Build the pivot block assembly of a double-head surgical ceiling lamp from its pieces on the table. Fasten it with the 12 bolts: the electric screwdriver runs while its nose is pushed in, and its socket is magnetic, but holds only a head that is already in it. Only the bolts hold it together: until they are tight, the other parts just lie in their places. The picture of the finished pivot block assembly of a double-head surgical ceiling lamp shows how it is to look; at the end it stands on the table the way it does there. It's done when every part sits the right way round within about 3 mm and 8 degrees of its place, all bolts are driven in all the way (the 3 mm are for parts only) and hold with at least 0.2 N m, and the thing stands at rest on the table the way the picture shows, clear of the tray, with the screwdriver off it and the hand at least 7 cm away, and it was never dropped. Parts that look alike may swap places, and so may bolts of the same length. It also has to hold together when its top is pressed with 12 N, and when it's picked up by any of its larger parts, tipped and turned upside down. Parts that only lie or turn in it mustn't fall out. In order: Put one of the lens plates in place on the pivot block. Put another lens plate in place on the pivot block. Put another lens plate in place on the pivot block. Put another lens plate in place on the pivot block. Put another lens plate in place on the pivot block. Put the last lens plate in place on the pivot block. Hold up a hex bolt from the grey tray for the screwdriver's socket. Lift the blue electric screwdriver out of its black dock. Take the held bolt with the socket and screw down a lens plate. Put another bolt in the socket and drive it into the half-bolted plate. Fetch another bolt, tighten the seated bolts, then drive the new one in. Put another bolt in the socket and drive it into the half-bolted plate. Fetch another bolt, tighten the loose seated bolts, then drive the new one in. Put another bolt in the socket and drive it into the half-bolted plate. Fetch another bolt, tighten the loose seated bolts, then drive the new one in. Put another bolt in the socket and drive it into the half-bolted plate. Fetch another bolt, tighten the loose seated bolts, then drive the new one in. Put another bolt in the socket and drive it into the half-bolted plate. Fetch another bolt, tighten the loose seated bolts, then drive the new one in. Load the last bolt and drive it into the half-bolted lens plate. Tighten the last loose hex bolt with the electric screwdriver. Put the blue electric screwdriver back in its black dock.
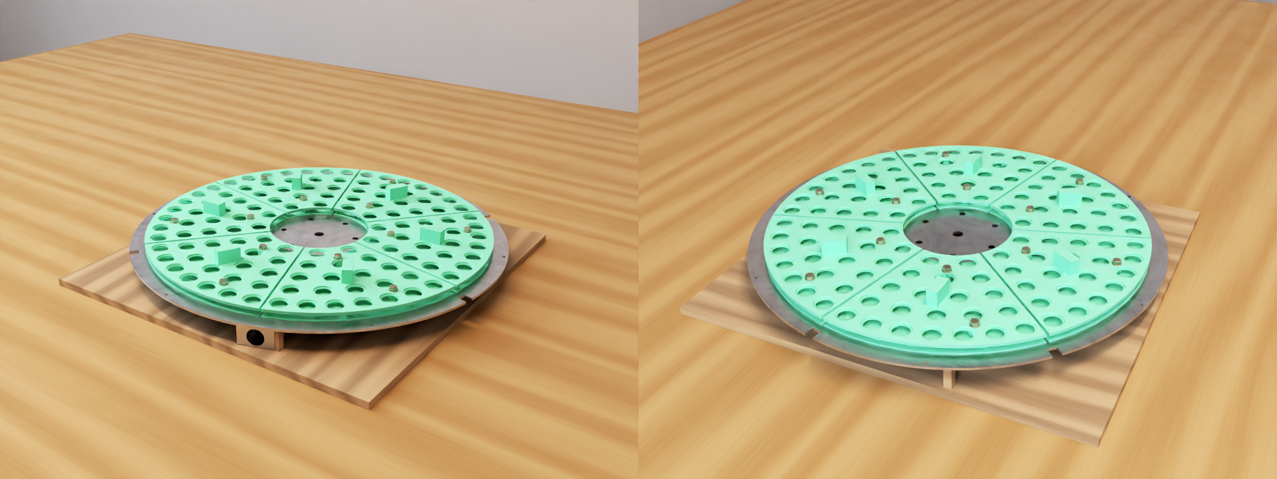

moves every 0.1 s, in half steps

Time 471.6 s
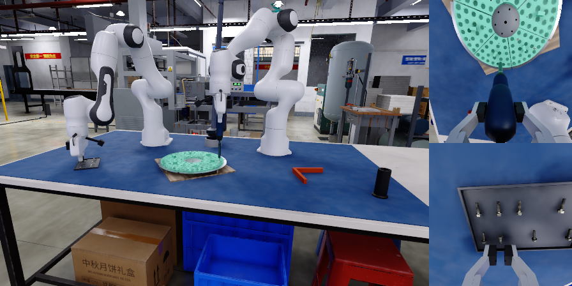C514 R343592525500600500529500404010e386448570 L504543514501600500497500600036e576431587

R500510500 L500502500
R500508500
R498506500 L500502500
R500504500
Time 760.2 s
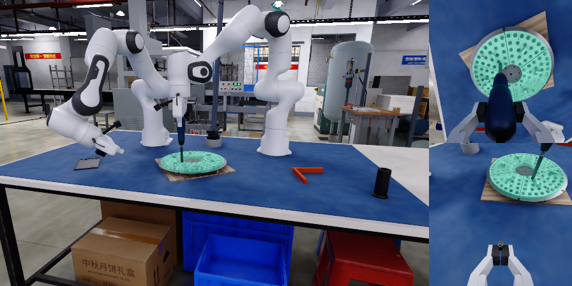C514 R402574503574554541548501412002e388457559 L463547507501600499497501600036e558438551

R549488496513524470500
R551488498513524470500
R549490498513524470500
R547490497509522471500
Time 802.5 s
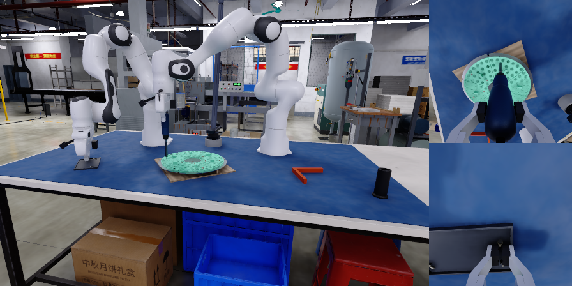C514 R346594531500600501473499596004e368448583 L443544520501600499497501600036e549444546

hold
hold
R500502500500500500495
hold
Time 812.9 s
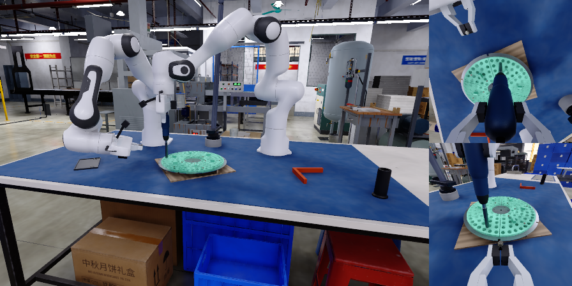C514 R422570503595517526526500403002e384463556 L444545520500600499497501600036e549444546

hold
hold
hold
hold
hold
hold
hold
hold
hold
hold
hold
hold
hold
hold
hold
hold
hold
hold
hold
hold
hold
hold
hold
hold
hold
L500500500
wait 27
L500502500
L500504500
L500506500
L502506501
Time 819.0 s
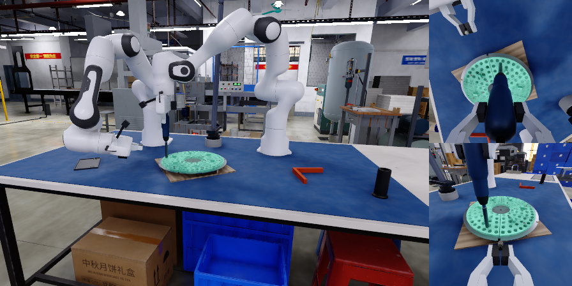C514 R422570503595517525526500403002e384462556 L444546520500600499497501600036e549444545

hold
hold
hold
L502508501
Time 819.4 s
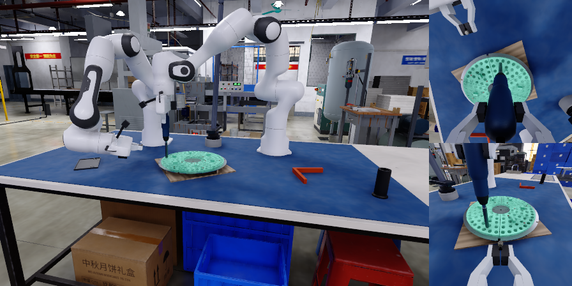C514 R422570503595517525526500403002e384462556 L444546520500600499497501600036e549444545

hold
hold
hold
hold
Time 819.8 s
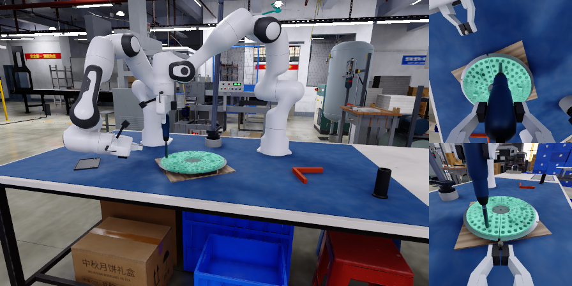C514 R422570503595517525526500403002e384462556 L444546520500600499497501600036e549444546

hold
hold
L500508500
hold
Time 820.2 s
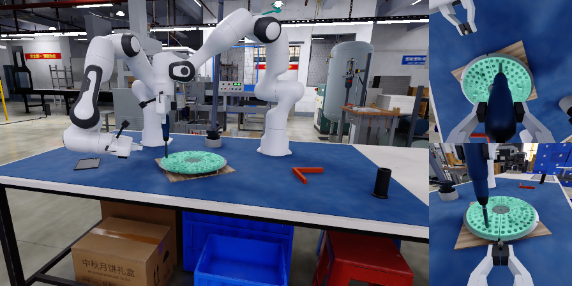C514 R422570503595517525526500403002e384462556 L444546520500600499497501600036e549444545

hold
hold
hold
hold
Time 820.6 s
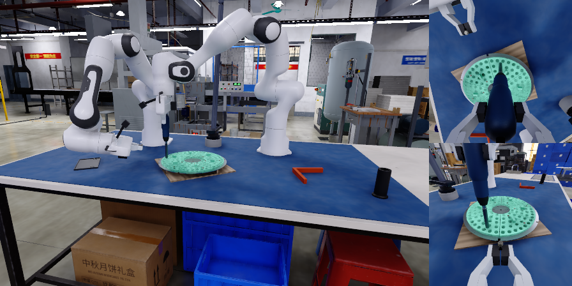C514 R422570503595517525526500403002e384462556 L444546520501600499497501600036e549444545

hold
hold
hold
hold
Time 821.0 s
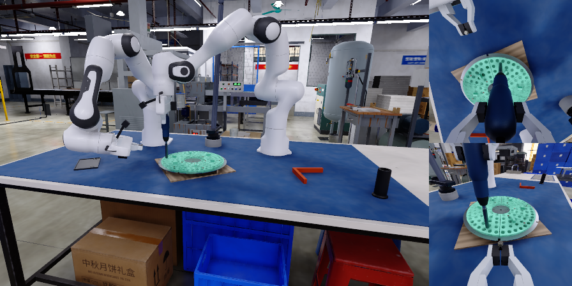C514 R422570503595517525526500403002e384462556 L444546520501600499497501600036e549444545

hold
hold
hold
hold
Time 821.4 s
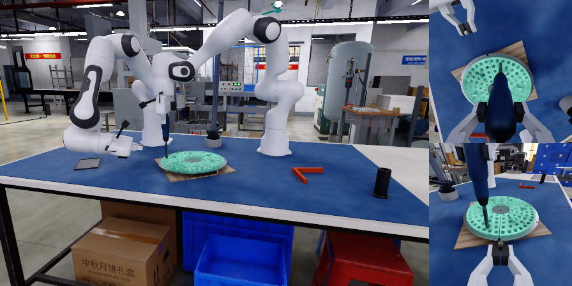C514 R422570503595517525526500403002e384462556 L444546520500600499497501600036e549444545

hold
hold
hold
hold
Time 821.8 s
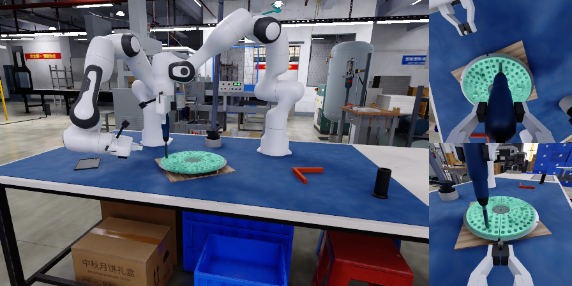C514 R422570503595517525526500403002e384462556 L444546520500600499497501600036e549444545

hold
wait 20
L502500501
L502492501
L500478500
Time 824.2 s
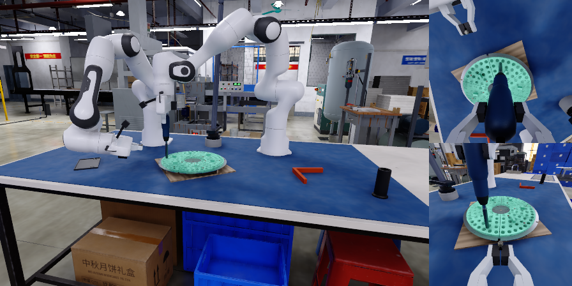C514 R422570503595517525526500403002e384462556 L444546520500600499497501600036e549444546

L498460499
L487440491
L472426478
L459416469
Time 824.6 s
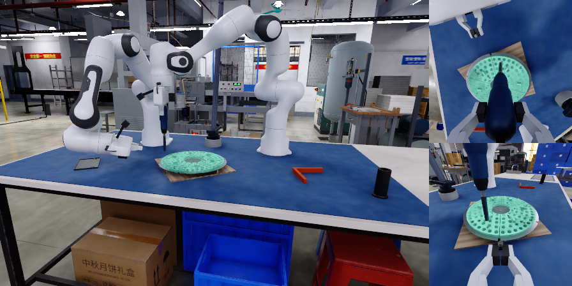C514 R422570503595517525526500403002e384462556 L441535518501600499497501600036e550443547

L450414465
L447426459
L444448456
L447472459
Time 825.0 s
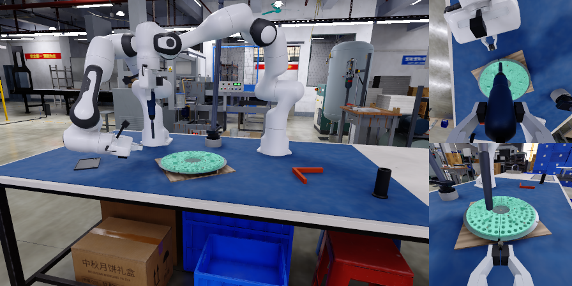C514 R422570503595517525526500403002e384462556 L430519509501600500497501600036e544448543

L455490468
L465500476
L475504483
L486502491
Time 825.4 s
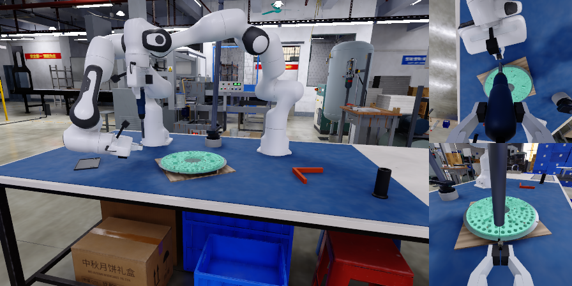C514 R422570503595517525526500403002e384462556 L422519504501600500497500600036e537456539

hold
hold
hold
hold
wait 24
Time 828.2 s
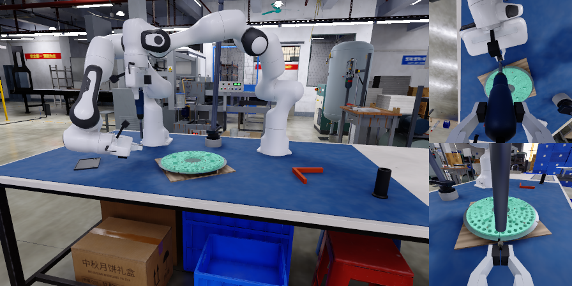C514 R422570503595517525526500403002e384462556 L421519503501600499497501600036e536456538

L500502500
L500506500
L500512500
L500512500
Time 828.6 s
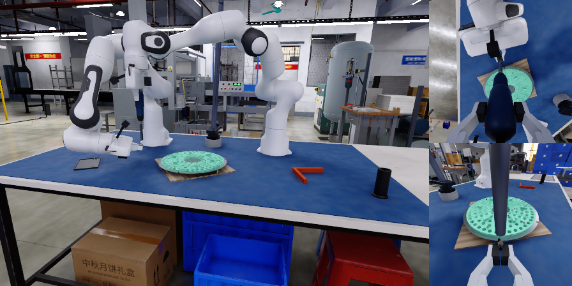C514 R422570503595517525526500403002e384462556 L421521503501600499497501600036e536456538

L500512500
L500510500
L500510500
L500508500
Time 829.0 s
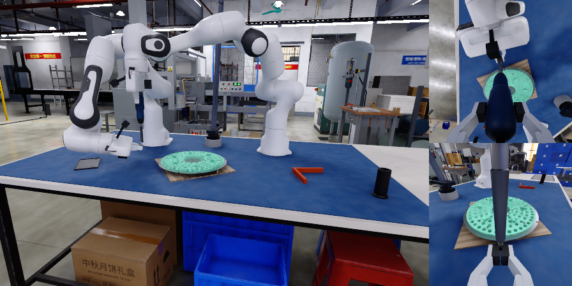C514 R422570503595517525526500403002e384462556 L421523503501600499497501600036e536457538

L500506502
L500506502
L500504500
L500504500
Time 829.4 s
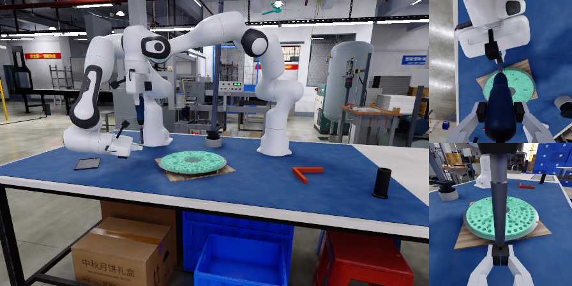C514 R422570503595517525526500403002e384462556 L421525504501600499497501600036e536457538

L500504500
L500504500
R500498500 L500506500
L500508500
L500510500
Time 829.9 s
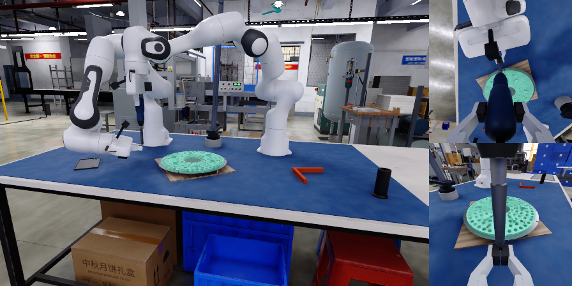C514 R422570504595517525526500403002e384462556 L421526504501600499497501600036e536457538

L500510500
L500510500
L500510500
hold
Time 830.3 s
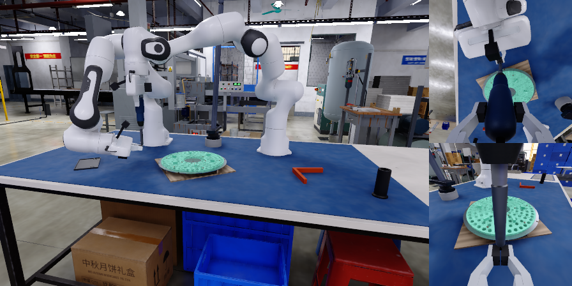C514 R422570504595517525526500403001e384462556 L421526504501600499497501600035e535457537

hold
hold
hold
L500506500500498500500
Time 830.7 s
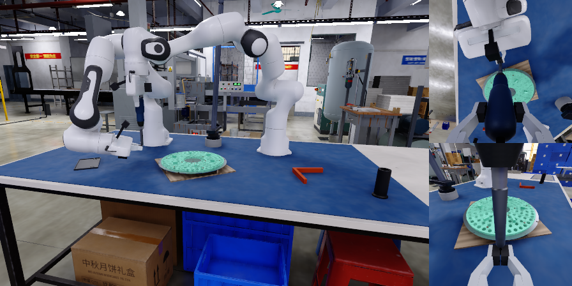C514 R422570503595517525526500403001e384462556 L421526504501600499497501600036e536457537

L500504500500492500500
L502504501500488500500
L502502501500482500500
L500502500500482500500
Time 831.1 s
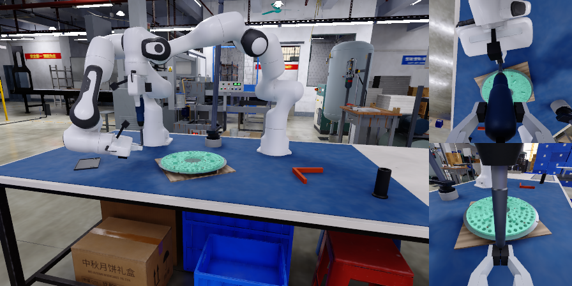C514 R422570503595517525526500403001e384462556 L421526504501600499488501599036e536457538

L500502500500490500500
R500500500500500500514 L500504500500496500500
R500500500500500500512
hold
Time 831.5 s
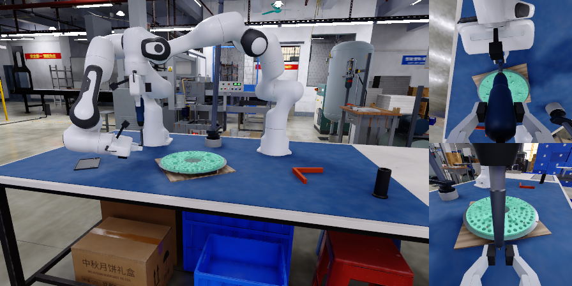C514 R422570503595517525526500403015e384462556 L421526504501600499483501599036e535457538

hold
hold
hold
L500496500
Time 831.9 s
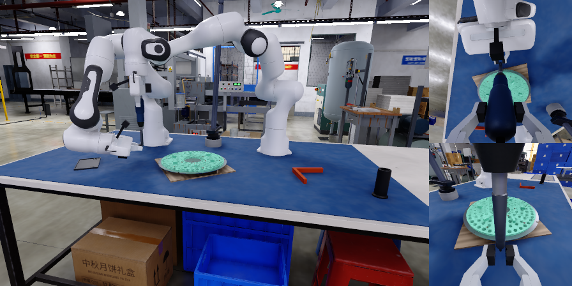C514 R422570503595517525526500403014e384462556 L421527503501600499483501599036e535457538

hold
L500494500500502500500
L500488500500506500500
L500482500500508500500
